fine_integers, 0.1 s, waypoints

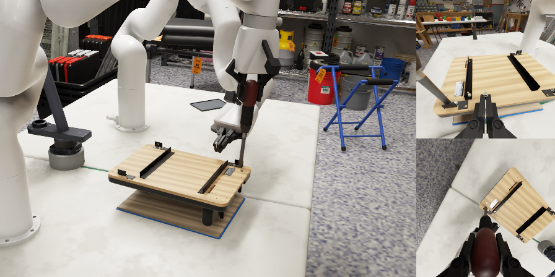R 525 -17 300, -4 -4 -100, -83 -56 5, 34. L 456 21 135, -24 -88 -41, -96 26 0, 2. Camera 670 -1010 610, -22 89 -40, 96 26 5
52545,-1696,30027,27259,-14525,-179,3381,45569,2108,13479,12707,-16676,8256,192

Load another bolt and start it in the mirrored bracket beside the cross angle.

52565,-1710,30133,27304,-14547,-79,0,42778,2316,15999,12725,-16551,8151,0
